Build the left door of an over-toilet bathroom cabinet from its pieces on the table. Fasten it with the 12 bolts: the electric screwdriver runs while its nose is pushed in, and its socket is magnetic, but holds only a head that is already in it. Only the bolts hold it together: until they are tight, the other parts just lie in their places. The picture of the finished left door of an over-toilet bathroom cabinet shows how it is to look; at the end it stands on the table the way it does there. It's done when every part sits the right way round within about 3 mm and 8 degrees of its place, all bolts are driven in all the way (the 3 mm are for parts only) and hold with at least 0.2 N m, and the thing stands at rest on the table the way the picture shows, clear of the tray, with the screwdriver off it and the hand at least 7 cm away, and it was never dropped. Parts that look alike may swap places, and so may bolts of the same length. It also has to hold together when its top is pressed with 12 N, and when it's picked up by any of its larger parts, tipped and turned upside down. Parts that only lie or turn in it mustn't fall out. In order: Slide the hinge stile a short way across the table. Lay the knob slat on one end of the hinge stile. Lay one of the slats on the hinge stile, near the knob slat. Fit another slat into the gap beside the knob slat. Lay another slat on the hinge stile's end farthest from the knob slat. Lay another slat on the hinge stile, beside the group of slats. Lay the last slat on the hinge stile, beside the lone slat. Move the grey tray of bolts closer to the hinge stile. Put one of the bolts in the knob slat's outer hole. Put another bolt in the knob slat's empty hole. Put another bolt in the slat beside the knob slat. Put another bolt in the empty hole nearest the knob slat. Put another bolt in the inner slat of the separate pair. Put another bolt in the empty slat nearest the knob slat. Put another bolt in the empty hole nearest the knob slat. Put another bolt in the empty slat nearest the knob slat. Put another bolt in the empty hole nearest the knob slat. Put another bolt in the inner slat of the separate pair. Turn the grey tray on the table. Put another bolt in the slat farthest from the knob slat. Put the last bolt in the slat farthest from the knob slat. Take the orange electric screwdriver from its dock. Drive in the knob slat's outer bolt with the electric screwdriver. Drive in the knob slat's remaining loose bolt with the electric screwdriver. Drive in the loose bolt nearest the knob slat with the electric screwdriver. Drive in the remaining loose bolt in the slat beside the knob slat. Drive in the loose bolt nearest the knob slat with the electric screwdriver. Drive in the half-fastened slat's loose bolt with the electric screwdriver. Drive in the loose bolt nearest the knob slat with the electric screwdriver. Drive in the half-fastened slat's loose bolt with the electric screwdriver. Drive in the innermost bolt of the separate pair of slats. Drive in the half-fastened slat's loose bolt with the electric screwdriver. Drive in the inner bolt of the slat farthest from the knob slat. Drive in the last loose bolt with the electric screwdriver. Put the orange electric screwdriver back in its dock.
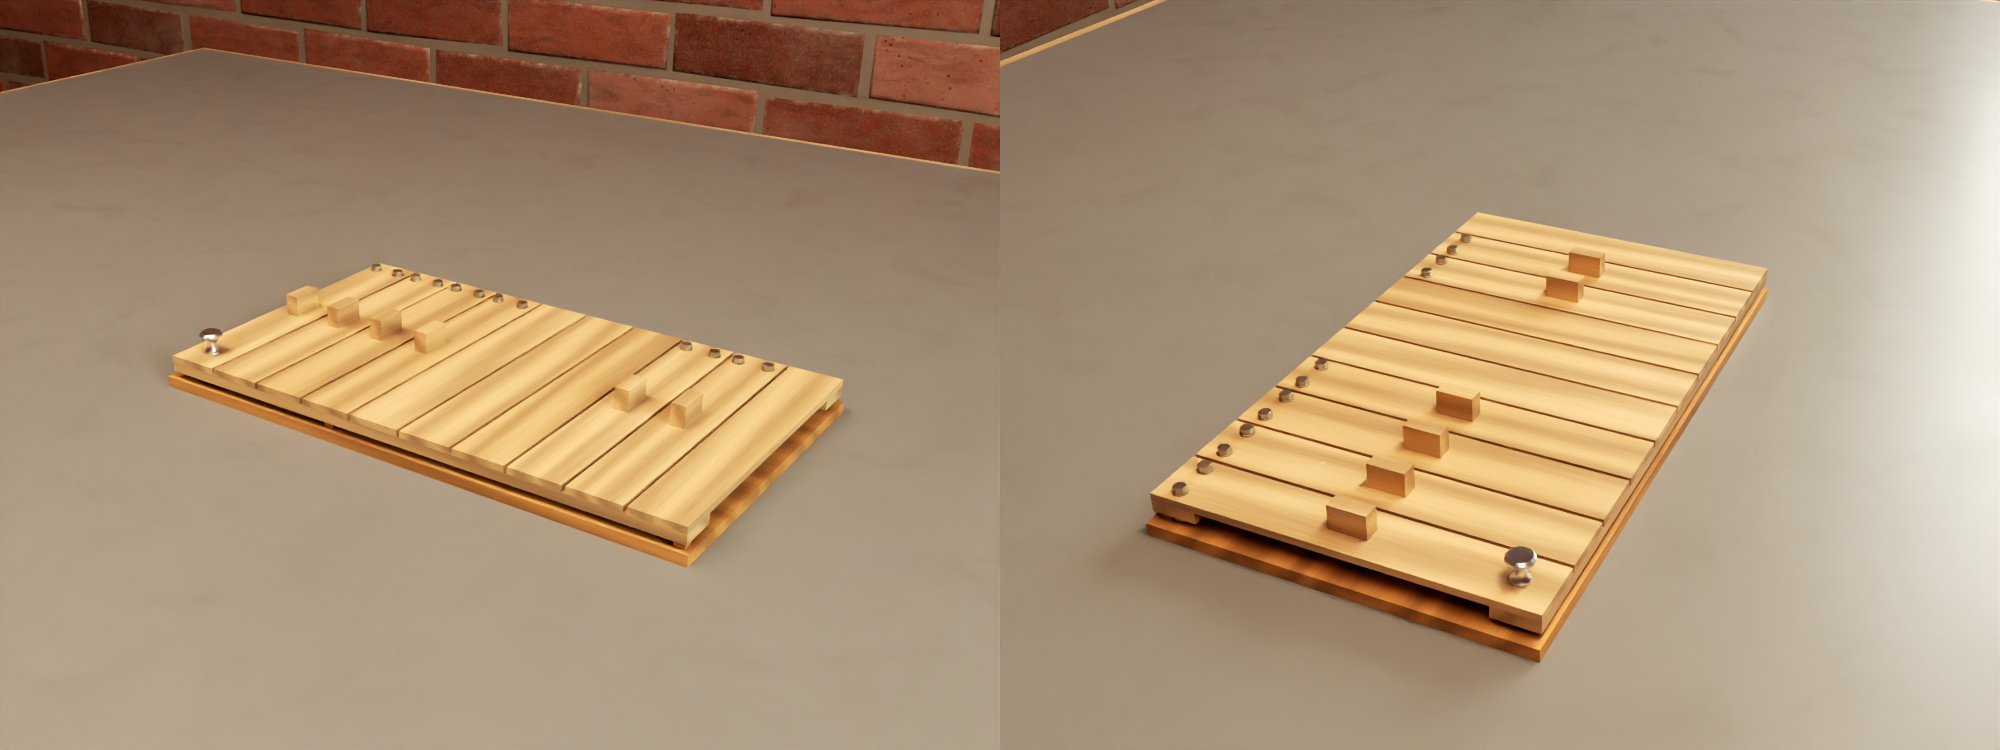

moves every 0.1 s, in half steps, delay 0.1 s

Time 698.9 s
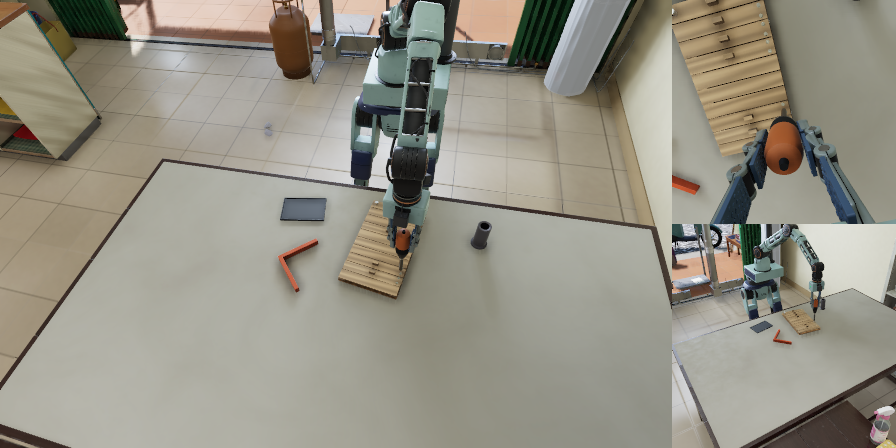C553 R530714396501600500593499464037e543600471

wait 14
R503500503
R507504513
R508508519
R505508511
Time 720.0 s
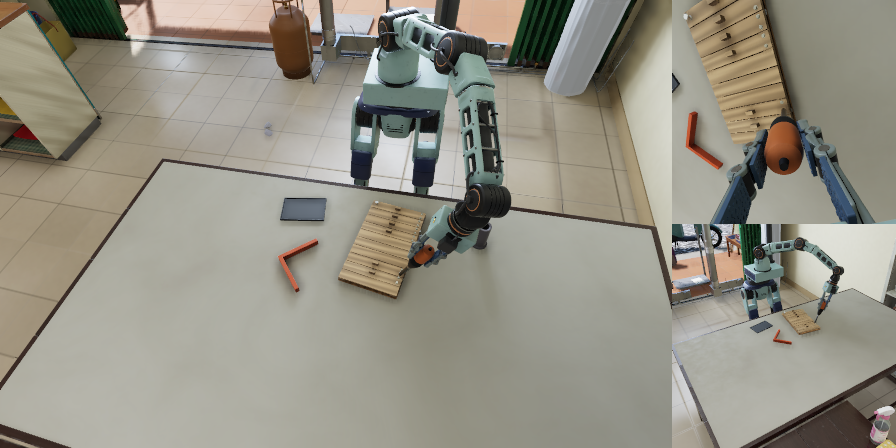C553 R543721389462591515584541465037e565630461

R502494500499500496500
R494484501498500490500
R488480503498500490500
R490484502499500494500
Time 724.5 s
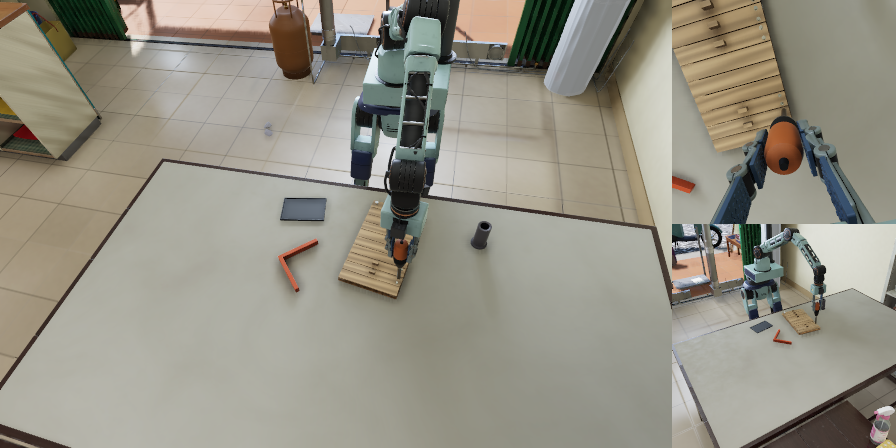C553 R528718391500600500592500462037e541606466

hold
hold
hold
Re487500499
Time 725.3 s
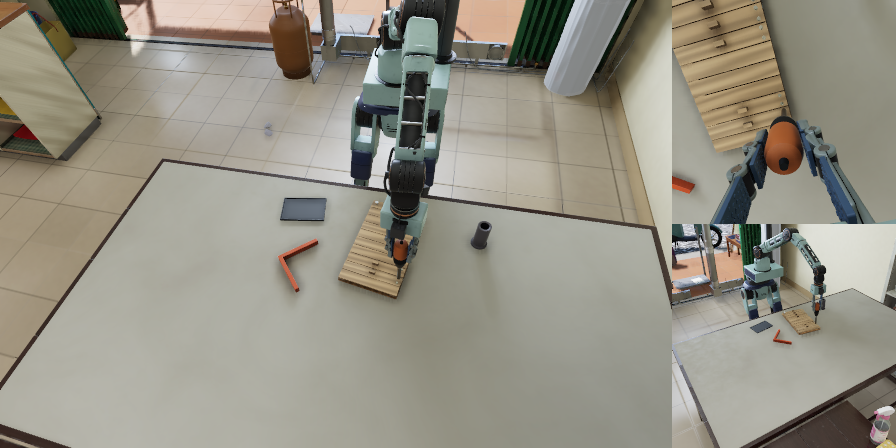C553 R528718391501600500592499462037e539606467

R500510500
hold
hold
hold
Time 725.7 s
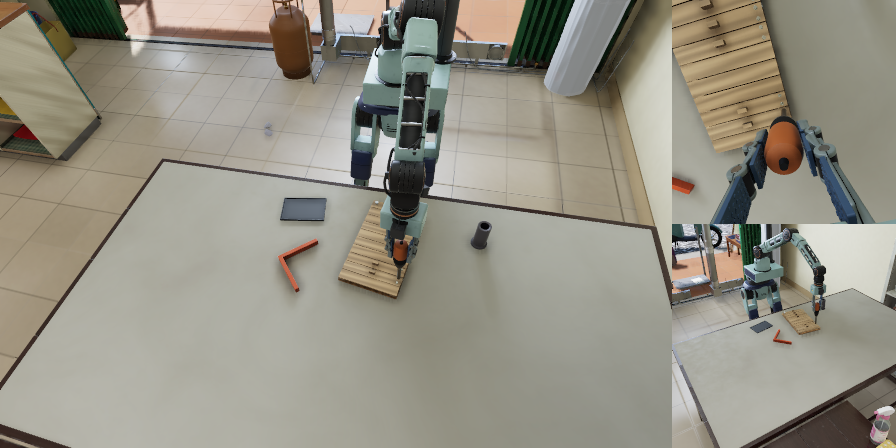C553 R528718391501600500592499462037e539606466

R500510500
hold
R500510500
hold
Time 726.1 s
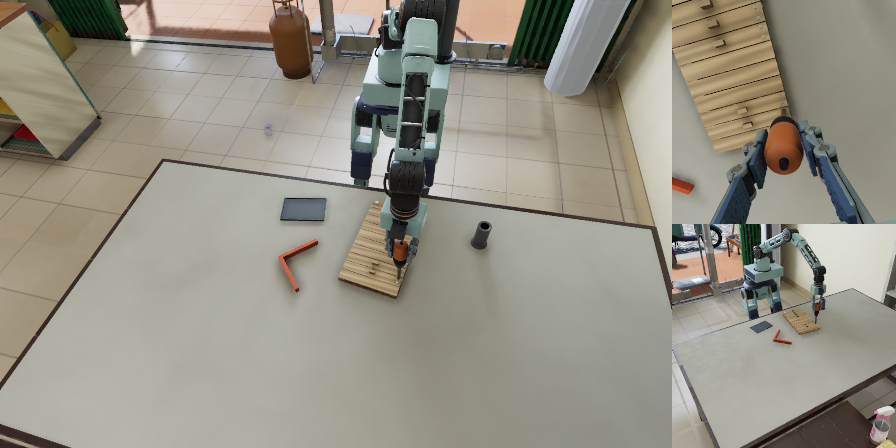C553 R528718391501600500592499462037e539606466

R500510502
hold
R500510500
hold
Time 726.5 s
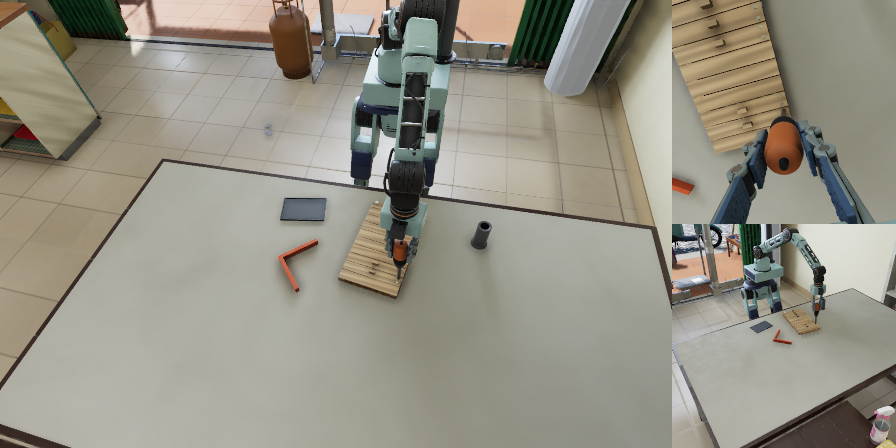C553 R528719391501600500592499462037e539606466

R500510500
hold
R500512500
hold
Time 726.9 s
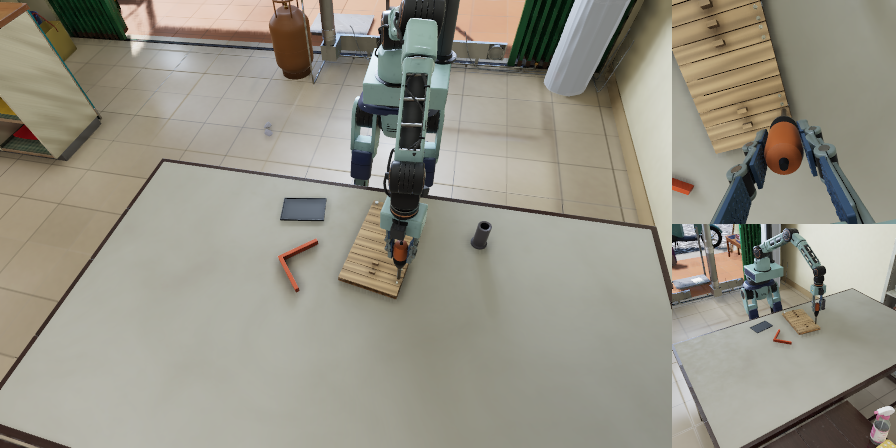C553 R528719391501600500592499462037e539606466

R500510500
hold
hold
hold
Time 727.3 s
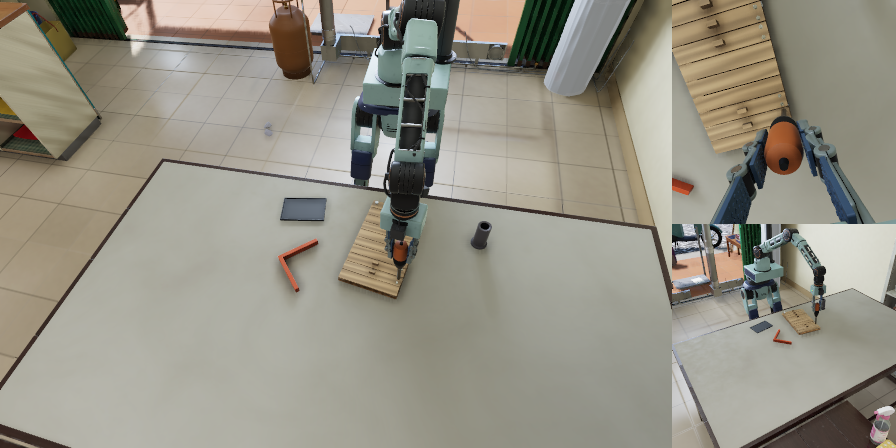C553 R528719391501600500592499462037e539606466

R500512500
hold
R500510500
hold
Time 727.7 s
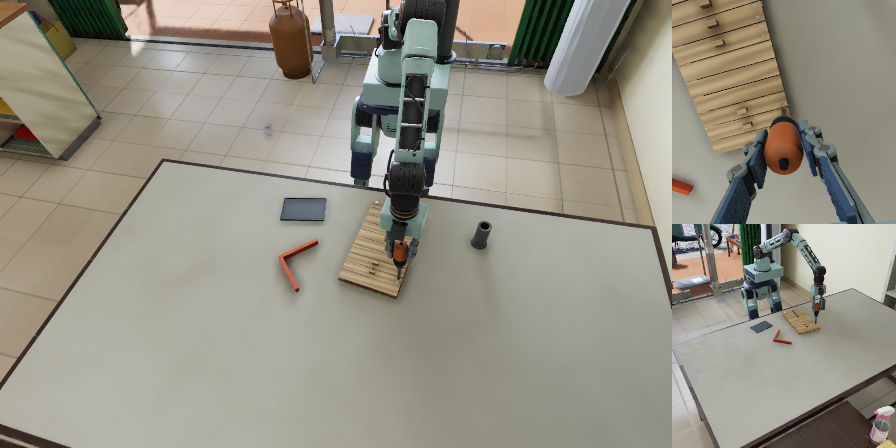C553 R528719391501600500592499462037e539606466

hold
R500512502
hold
R500510500
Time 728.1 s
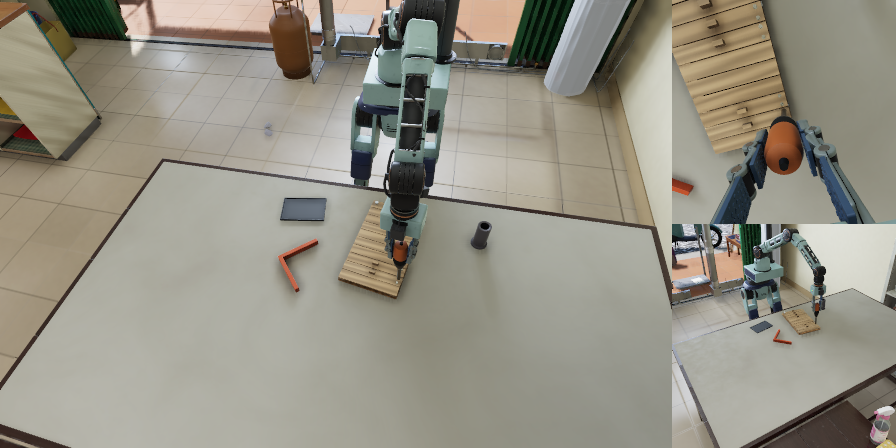C553 R528719391501600500592499462037e539606466

hold
hold
R500512502
hold
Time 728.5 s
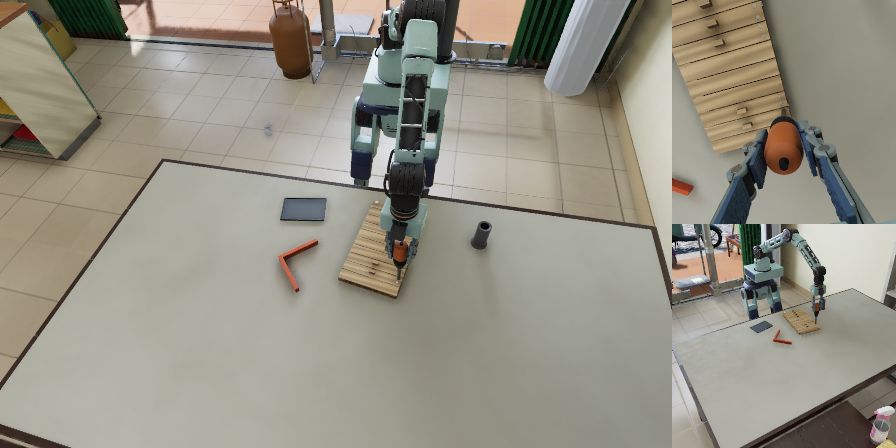C553 R528719391501600500593500462037e539607466

hold
hold
hold
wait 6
Re471502499
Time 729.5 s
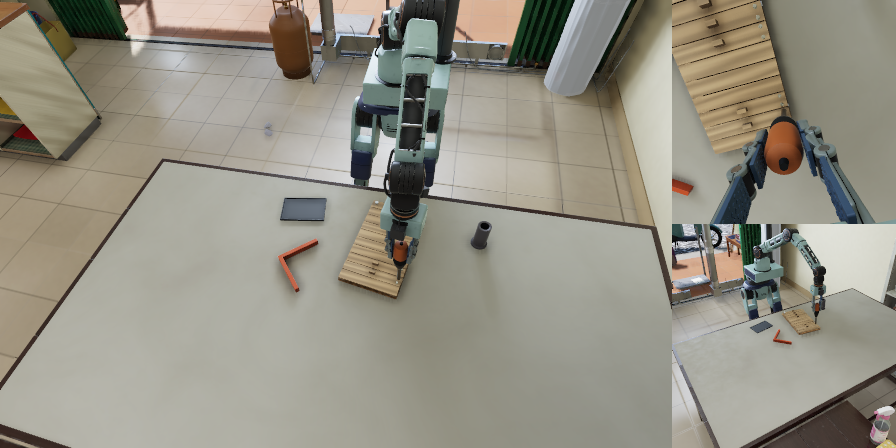C553 R528719391501600500592499462037e539606466

hold
hold
R502506500502500500500
R508498498503500505500
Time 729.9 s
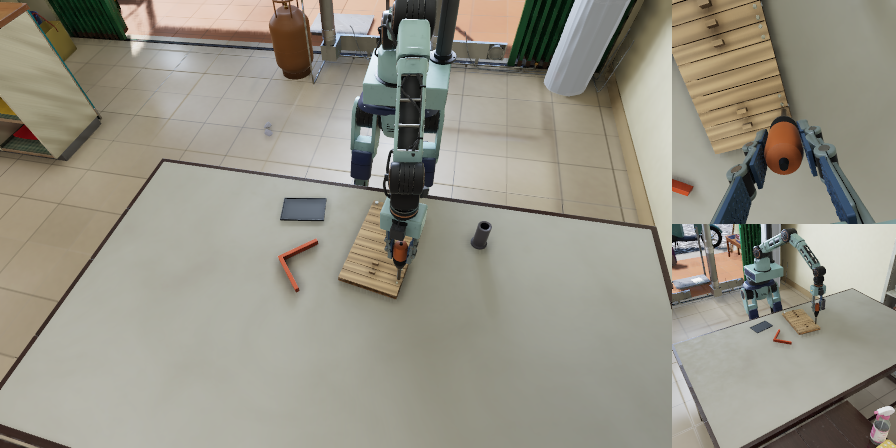C553 R528719391501600500592499462037e536606466

R517498494505500511500
R527502492506500517500
R532508488509500522500
R536510486510500524500
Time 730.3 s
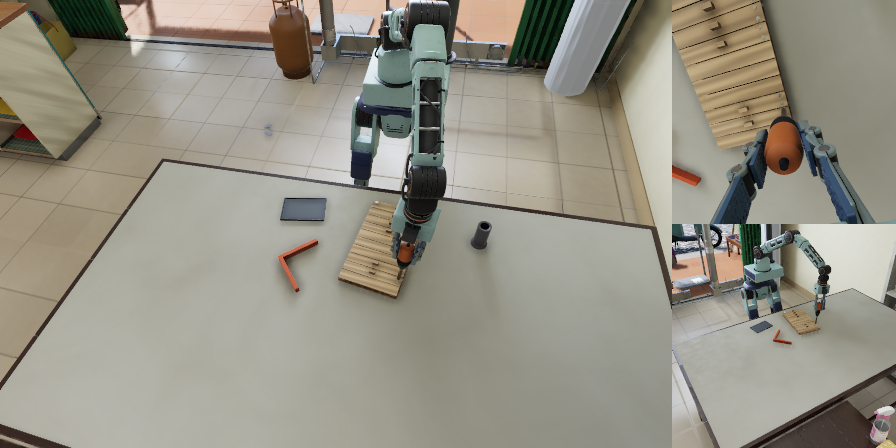C553 R532718390489599505592512462037e542609465

R536512486512500524500
R534514488509500522500
R530514489509500521500
R525512492508500517500
